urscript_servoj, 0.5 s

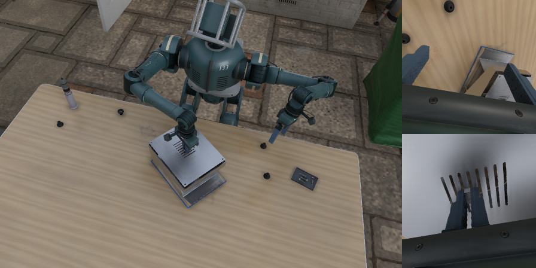R joints 103 14 -95 82 -76 91 105, 480 -19 176, -2 0 -100, -62 -78 1, 8. L joints 122 87 -91 119 -75 94 -84, 376 357 273, 33 -18 -93, 80 -46 37, 110. Torso joints 294. Base. Camera 1210 154 1332, -58 -9 -81, -23 97 6
servoj([1.8048, 0.2526, -1.6587, 1.4277, -1.3280, 1.5830, 1.8407]) # right
rq_move(238) # right
servoj([2.1323, 1.5152, -1.5850, 2.0768, -1.3016, 1.6451, -1.4685]) # left
rq_move(0) # left
set_torso([0.294])
set_base([0.000, 0.000, 0.0000])

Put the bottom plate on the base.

servoj([1.7862, 0.2571, -1.6763, 1.4564, -1.3708, 1.5384, 1.8611]) # right
rq_move(254) # right
servoj([2.1326, 1.5166, -1.5846, 2.0783, -1.3015, 1.6452, -1.4683]) # left
